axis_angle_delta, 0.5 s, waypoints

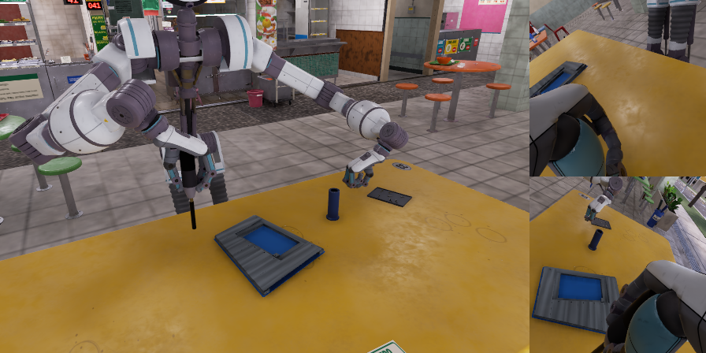R 677 -185 1055, -4 -4 -100, 17 98 -4, 24, tips 22 31 152, 34 74 155, 9 77 154. L 501 511 799, -6 0 -100, 18 98 -1, 0, tips 25 -51 133, 28 -67 135, 9 -56 81. Base. Camera 1529 -367 1458, -83 38 -42, 43 90 -3

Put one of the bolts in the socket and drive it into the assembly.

right position: 0.0 0.1 0.1; rotation: -0.37 0.61 -0.70 0.4; gripper: 0.9; thumb: 0.4 3.2 -1.0; index: -0.3 -1.8 -0.7; middle: -0.1 -1.5 -0.6
left position: -0.8 -12.2 1.2; rotation: -0.28 -0.39 -0.88 7.9; thumb: 0.0 -0.2 -0.1; index: 0.1 0.3 -0.2; middle: 0.0 0.0 0.0
base: 0.0 0.0 0.0
